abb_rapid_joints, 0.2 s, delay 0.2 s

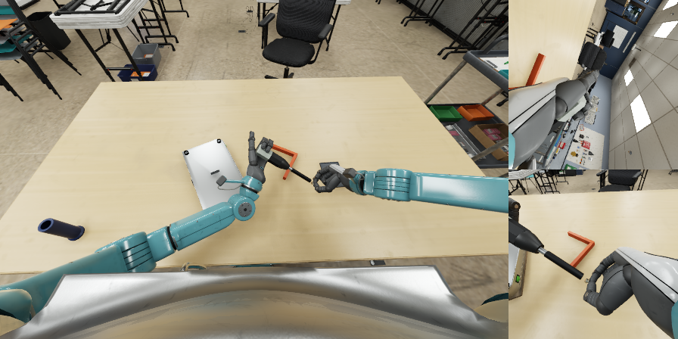R joints 71 69 -108 122 25 -29 118, 395 -203 844, -8 65 -75, 93 -23 -30, 0, tips 18 39 106, 20 51 108, 6 45 62. L joints 27 10 -67 82 72 43 106, 482 -60 989, 38 -47 80, -86 13 49, 0, tips 66 -94 80, 22 -43 78, 5 -40 76. Torso joints 326. Base. Head -1 58. Camera 131 -2 1368, 53 -1 -85, -2 -100 0
T_ROB_R: MoveAbsJ [71.3,69.4,-108.0,121.5,24.9,-29.2,118.5], vmax, fine, tool0;
T_ROB_R: g_MoveTo 0.0;
T_ROB_R: Set_thumb [18.2,38.7,106.2];
T_ROB_R: Set_index [19.6,50.8,108.1];
T_ROB_R: Set_middle [6.5,45.1,62.4];
T_ROB_L: MoveAbsJ [27.1,10.2,-67.4,81.9,71.6,43.1,105.7], vmax, fine, tool0;
T_ROB_L: g_MoveTo 0.0;
T_ROB_L: Set_thumb [66.5,-94.4,80.1];
T_ROB_L: Set_index [21.5,-42.9,78.3];
T_ROB_L: Set_middle [4.6,-40.3,75.8];
Set_torso [326.4];
Set_base [0.0,0.0,0.0];
Set_head [-1.2,57.7];

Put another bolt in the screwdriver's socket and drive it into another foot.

T_ROB_R: MoveAbsJ [63.8,69.6,-102.6,125.3,9.1,-36.8,128.3], vmax, fine, tool0;
T_ROB_R: Set_thumb [19.3,47.5,101.9];
T_ROB_R: Set_index [21.2,41.3,101.9];
T_ROB_R: Set_middle [6.5,44.4,63.0];
T_ROB_L: MoveAbsJ [27.0,10.2,-67.2,82.2,71.9,42.9,105.4], vmax, fine, tool0;
T_ROB_L: Set_thumb [64.5,-95.5,80.2];
T_ROB_L: Set_index [22.4,-43.7,72.8];
T_ROB_L: Set_middle [4.9,-42.1,70.2];
